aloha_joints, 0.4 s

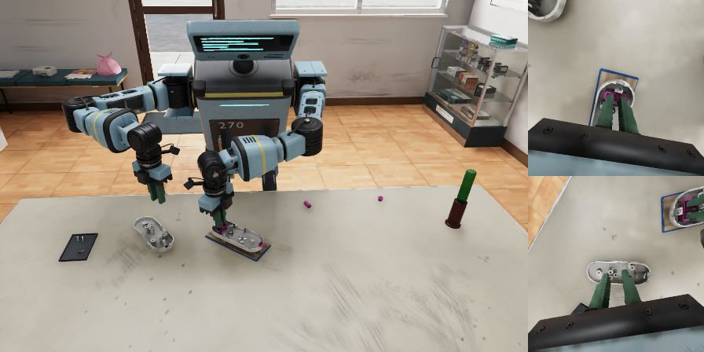R joints 122 58 -88 114 -87 91 -88, 470 -272 125, -1 2 -100, 57 82 1, 21. L joints 117 -6 -94 66 90 -89 -51, 507 -84 54, -6 6 -100, -83 56 8, 11. Torso joints 345. Camera 1402 -4 785, -84 5 -54, 6 100 0
[2.038, -0.105, -1.636, 1.159, 1.564, -1.562, -0.896, 0.10, 2.136, 1.009, -1.541, 1.998, -1.523, 1.594, -1.541, 0.19, 0.345]

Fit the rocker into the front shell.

[2.036, -0.107, -1.636, 1.166, 1.563, -1.561, -0.887, 0.00, 2.137, 1.010, -1.541, 2.002, -1.527, 1.593, -1.538, 0.19, 0.345]
